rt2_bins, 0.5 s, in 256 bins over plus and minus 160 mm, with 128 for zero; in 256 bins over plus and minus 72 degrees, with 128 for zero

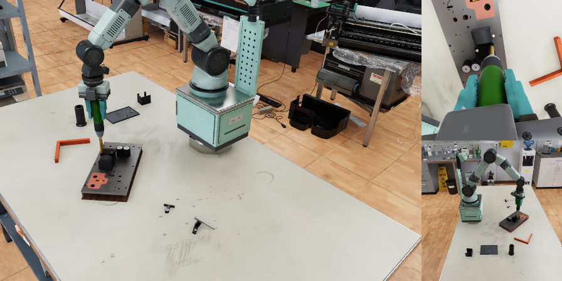R 460 -105 249, 0 0 -100, 71 -70 0, 34. Camera 1001 1020 933, -59 -60 -54, -74 68 5

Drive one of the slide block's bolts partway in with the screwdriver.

0 128 128 127 128 128 128 255
